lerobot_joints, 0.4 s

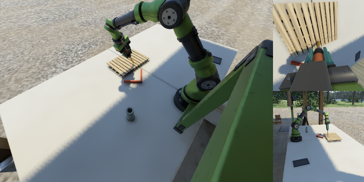R joints -27 39 -19 78 -38 85 -7, 484 29 902, -1 -44 -90, -3 -90 44, 33. Camera 29 445 1297, 40 -44 -80, -74 -67 0
{"j1.pos": -26.5, "j2.pos": 38.7, "j3.pos": -19.5, "j4.pos": 77.9, "j5.pos": -37.9, "j6.pos": 84.7, "j7.pos": -6.7, "grip.pos": 35}

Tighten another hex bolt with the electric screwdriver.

{"j1.pos": -18.0, "j2.pos": 34.0, "j3.pos": -14.4, "j4.pos": 78.8, "j5.pos": -26.6, "j6.pos": 82.6, "j7.pos": -14.5, "grip.pos": 25}
